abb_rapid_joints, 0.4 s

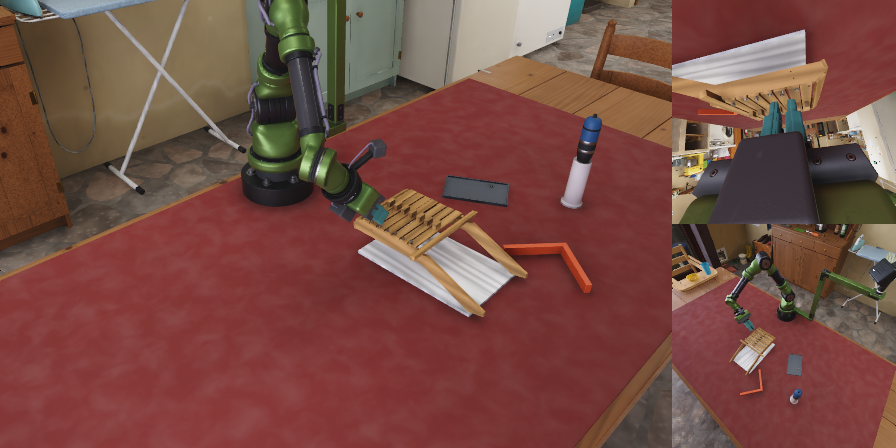R joints 28 26 -1 110 15 86 16, 352 -40 119, 1 67 -74, -100 1 -1, 10. Camera 985 -755 771, -59 56 -58, 69 72 1
MoveAbsJ [27.6,25.9,-0.7,109.6,14.6,85.8,15.7], vmax, fine, tool0;
g_MoveTo 10.1;

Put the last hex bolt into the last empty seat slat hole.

MoveAbsJ [9.7,8.9,-2.4,120.7,19.6,62.0,57.4], vmax, fine, tool0;
g_MoveTo 13.1;
